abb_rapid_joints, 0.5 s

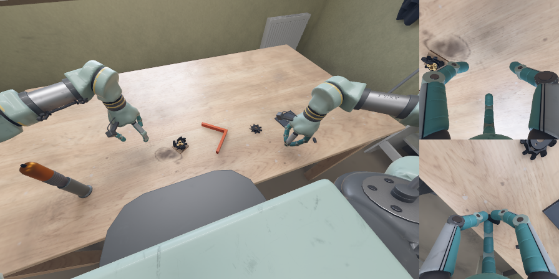R joints 65 92 -80 122 -119 88 -108, 308 -446 822, -1 10 -100, 38 -92 -9, 8, tips 0 -11 145, 12 5 146, -11 5 146. L joints 88 29 -92 92 -125 105 129, 528 134 858, -1 0 -100, -16 99 0, 83, tips 0 50 147, 43 -25 146, -43 -25 146. Torso joints 305. Base. Camera 93 -26 1329, 54 -19 -82, -33 -94 0
T_ROB_R: MoveAbsJ [65.1,91.5,-80.1,122.1,-118.7,88.4,-108.1], vmax, fine, tool0;
T_ROB_R: g_MoveTo 7.9;
T_ROB_R: Set_thumb [0.0,-10.9,144.7];
T_ROB_R: Set_index [11.8,5.3,145.5];
T_ROB_R: Set_middle [-11.0,4.6,145.7];
T_ROB_L: MoveAbsJ [87.5,29.2,-92.3,91.9,-124.8,104.5,129.1], vmax, fine, tool0;
T_ROB_L: g_MoveTo 83.1;
T_ROB_L: Set_thumb [0.0,49.7,146.7];
T_ROB_L: Set_index [42.8,-24.5,146.2];
T_ROB_L: Set_middle [-42.8,-25.0,146.4];
Set_torso [305.1];
Set_base [0.0,0.0,0.0];

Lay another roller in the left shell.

T_ROB_R: MoveAbsJ [65.6,79.6,-74.9,120.4,-103.1,84.7,-106.7], vmax, fine, tool0;
T_ROB_R: g_MoveTo 0.0;
T_ROB_R: Set_thumb [0.0,-9.6,143.6];
T_ROB_R: Set_index [3.9,3.9,141.8];
T_ROB_R: Set_middle [-3.1,3.2,142.4];
T_ROB_L: MoveAbsJ [87.6,29.2,-92.3,92.0,-124.8,104.5,129.2], vmax, fine, tool0;
T_ROB_L: g_MoveTo 83.4;
T_ROB_L: Set_thumb [0.0,49.9,146.7];
T_ROB_L: Set_index [43.1,-24.8,146.2];
T_ROB_L: Set_middle [-43.4,-24.6,146.3];
Set_base [0.0,-0.2,0.0];
